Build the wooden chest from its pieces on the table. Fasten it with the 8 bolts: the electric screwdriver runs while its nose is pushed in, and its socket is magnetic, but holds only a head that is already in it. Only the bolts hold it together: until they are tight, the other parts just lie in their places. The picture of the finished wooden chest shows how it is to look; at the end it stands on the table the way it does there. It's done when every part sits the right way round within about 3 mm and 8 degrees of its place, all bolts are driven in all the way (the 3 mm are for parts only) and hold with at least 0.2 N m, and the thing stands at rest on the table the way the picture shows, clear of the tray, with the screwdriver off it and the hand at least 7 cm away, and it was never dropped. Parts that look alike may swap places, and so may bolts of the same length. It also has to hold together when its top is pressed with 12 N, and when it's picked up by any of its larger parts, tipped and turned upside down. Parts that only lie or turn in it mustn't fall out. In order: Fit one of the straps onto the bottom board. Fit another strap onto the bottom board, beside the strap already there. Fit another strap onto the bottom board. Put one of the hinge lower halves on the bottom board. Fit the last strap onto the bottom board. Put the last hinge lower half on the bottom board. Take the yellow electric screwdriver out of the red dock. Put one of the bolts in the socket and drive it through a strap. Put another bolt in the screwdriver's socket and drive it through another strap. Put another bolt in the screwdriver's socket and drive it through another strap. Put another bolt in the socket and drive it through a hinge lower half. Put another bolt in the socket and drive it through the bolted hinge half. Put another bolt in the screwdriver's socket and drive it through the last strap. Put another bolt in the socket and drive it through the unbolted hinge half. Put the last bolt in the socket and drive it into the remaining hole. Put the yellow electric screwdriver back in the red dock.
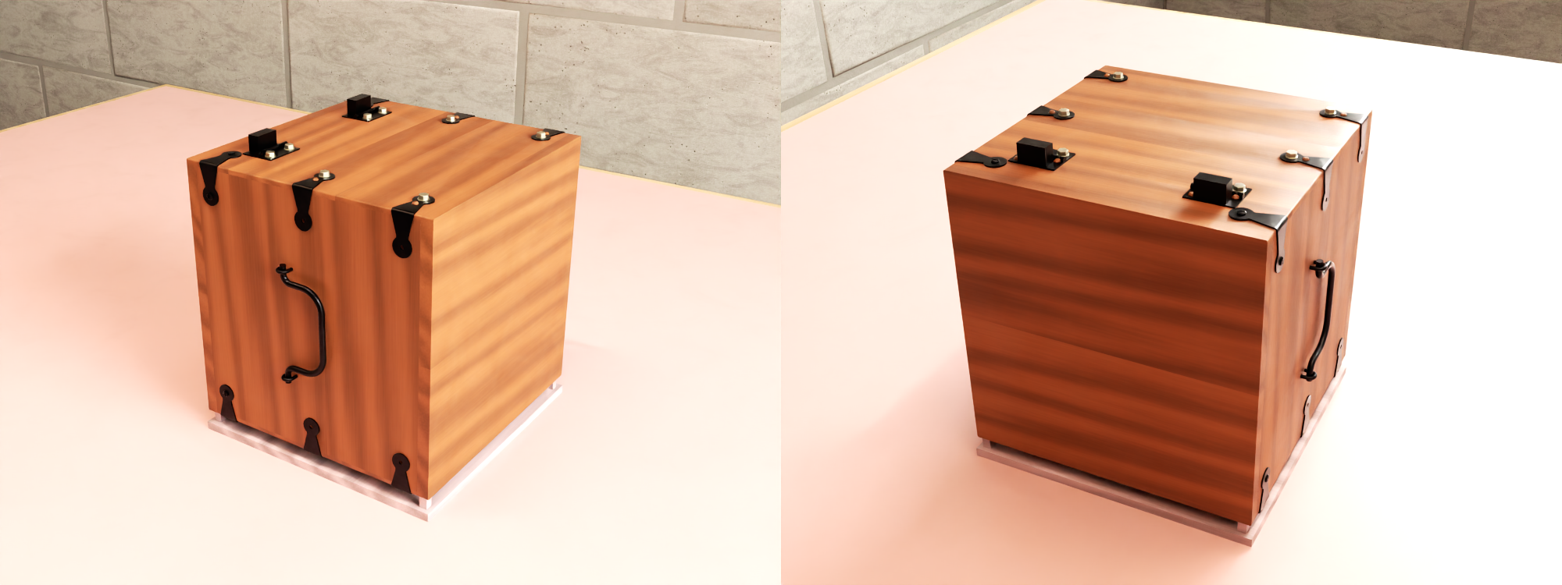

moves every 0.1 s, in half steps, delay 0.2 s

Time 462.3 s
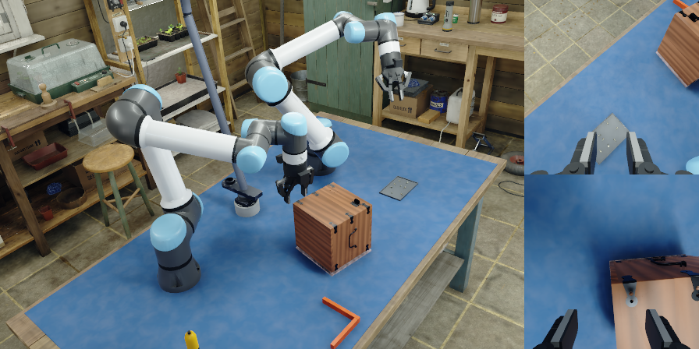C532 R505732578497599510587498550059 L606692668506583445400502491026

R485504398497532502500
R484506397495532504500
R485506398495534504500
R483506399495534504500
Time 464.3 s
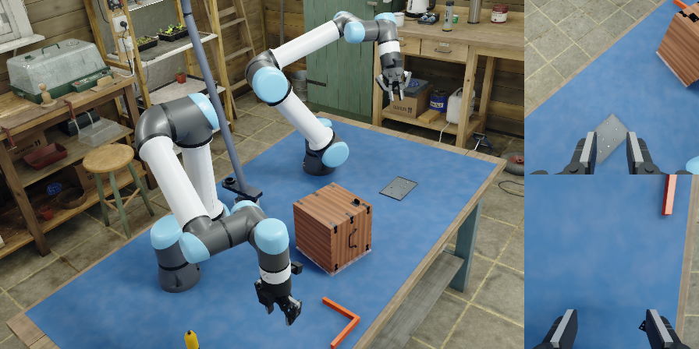C532 R488749468499600504574503433058 L606692668506583445400502491026

R486556415497532500500
R486562420497534500500
R488566426494532499500
R491566436494528499500
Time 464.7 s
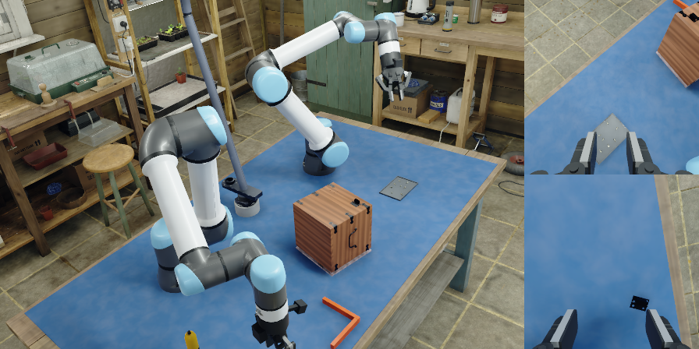C532 R484761449500600503556503417058 L606692668506583445400502491026

R494558452497524500500
R496542468497516500500
R498526481497510500500
R501510492
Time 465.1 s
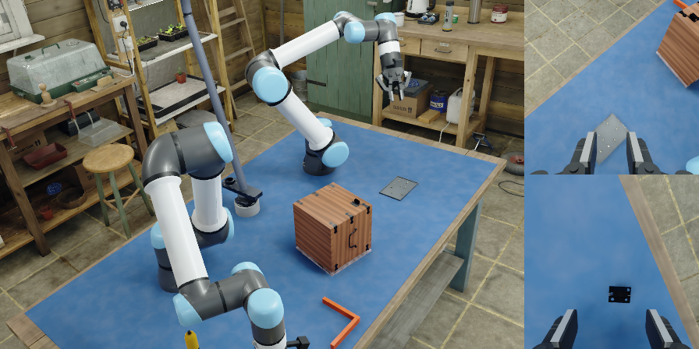C532 R482774437500600502538502407058 L606692668506583445400502491026

R500504497
hold
hold
hold
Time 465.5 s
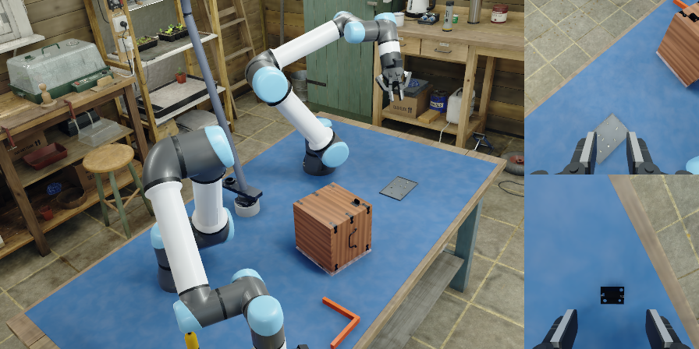C532 R482776435500600501535501406058 L606692668506583445400502491026

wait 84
R500502500500500500470
R500512500
R500522500
R500534500499500498500
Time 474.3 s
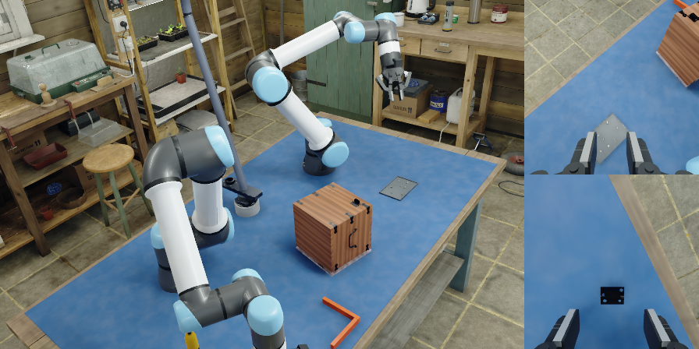C532 R482776435500600501535500406041 L606692668506583445400502491026

R502540499
R500540500
R500532500
R500520500
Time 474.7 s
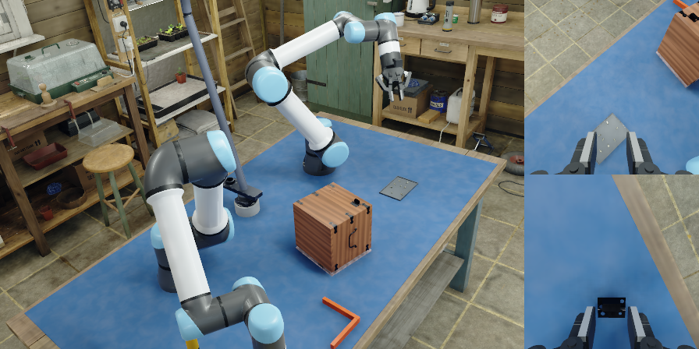C532 R482784435501600500535500406028 L606692668506583445400502491026

R500510500
hold
R500502500
R500500500500502500481
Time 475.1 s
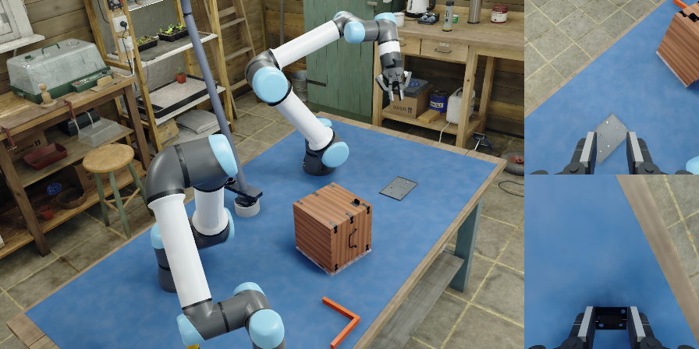C532 R482788435501600500535500406028 L606692668506583445400502491026

hold
R500500500500500500500
hold
hold
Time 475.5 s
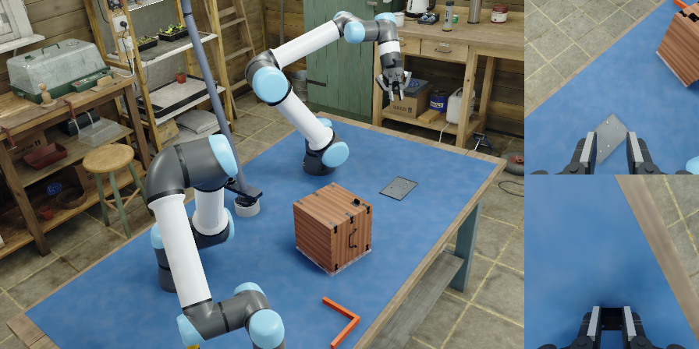C532 R482788435501600500535500406017 L606692668506583445400502491026

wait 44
R500496500 L500506500500504497500
R500490500 L502514499504510495487
R502476503 L506532498509520488500
R504462512500498500500 L510554497515534481500
R508442524 L512572496522548476500
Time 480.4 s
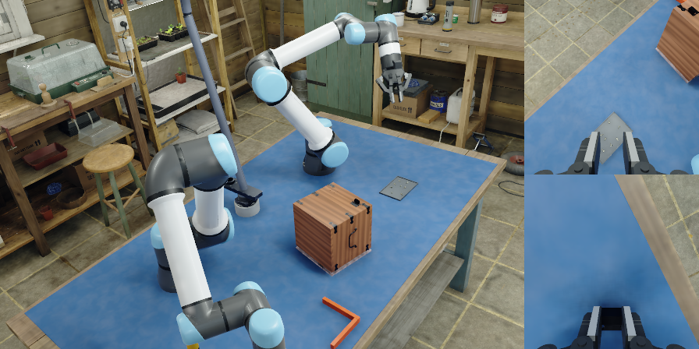C532 R482786435501600500535500406017 L606694668506584446400505497011

R512430536501498502500 L514586495524556472500
R518422549501496502500 L516592495525562471500
R521420560 L515592493527564472500
R522422569500496500500 L515592493525564476500
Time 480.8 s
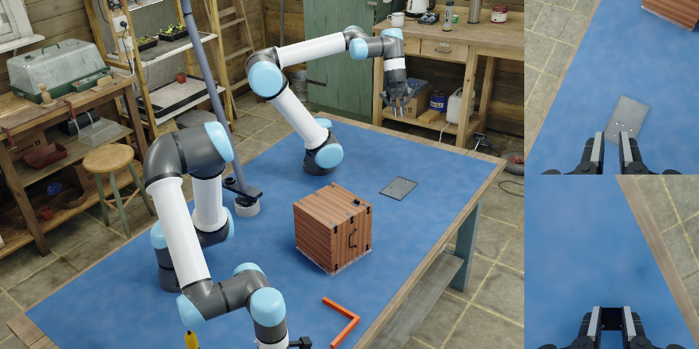C532 R485773441500600500536500407017 L609710667503591458408520535013

R523430573503494500500 L515592496524564479500
R527436578 L515594496525566481500
R531442580503496500500 L515592496525568483500
R532446584 L518592497523570487500
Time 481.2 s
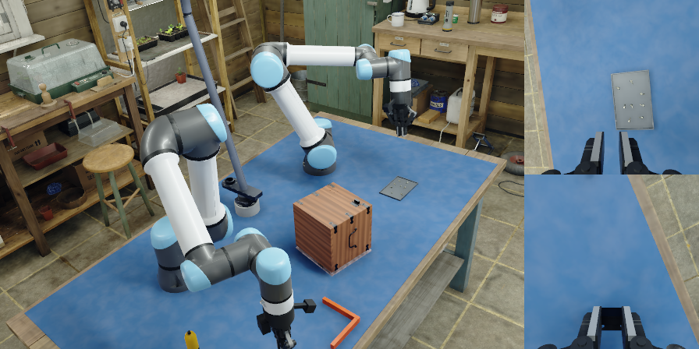C532 R490757456500600500540500408017 L613731666501596474440522577013

R531452587502496499500 L518592494523570490500
R534456590500496500500 L515586493521564491500
R535460592501496502500 L512574496520558493500
R536462593503494500500 L510558497515546496500
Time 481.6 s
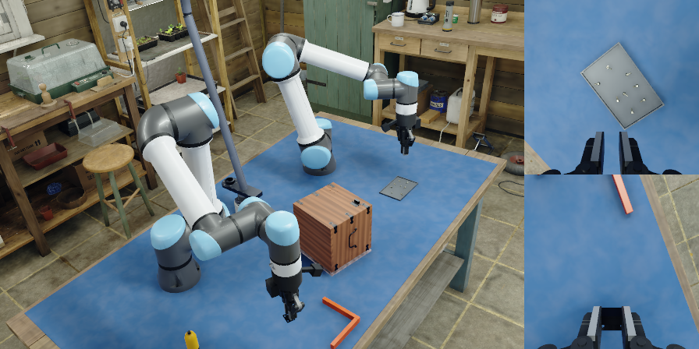C532 R496746475500600499542499409017 L617750665499600490488510599013

R535464594 L506538498509528498500
R532468594502496499500 L502518499504514499500
R533472596502496499500
R533476596502496499500
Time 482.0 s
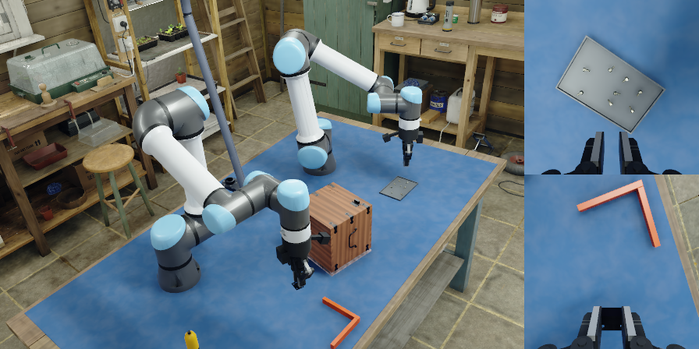C532 R504737495500600500545500411017 L618761664499600499517501599013

R535476594502496499500
R536478596503496500500
R536480596501496502500
R537482598500496500500
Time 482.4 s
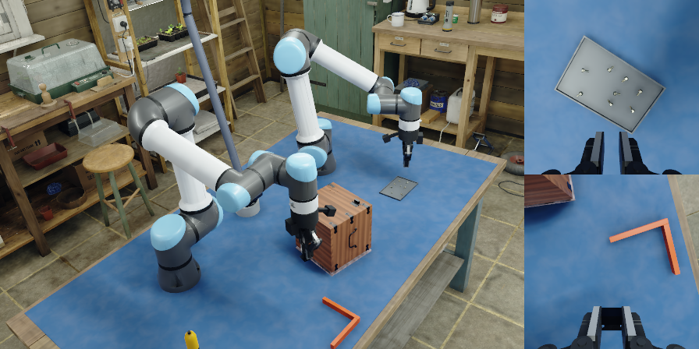C532 R511732516500600500548500412017 L618761664500600500518500598013

R535484599502494499500
R535486599
R535488599502496499500
R534490600503496500500
